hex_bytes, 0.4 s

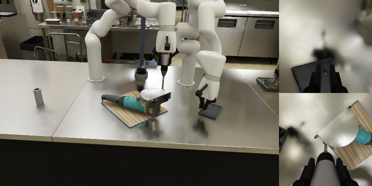R 142 384 1050, 0 98 -19, -100 1 5, 38. L 371 615 998, -15 98 -14, -67 0 75, 15. Camera 674, 1 48 88, 100 -3 0

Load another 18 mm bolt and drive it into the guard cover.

800800800800800800FFF800800800800800800D4D
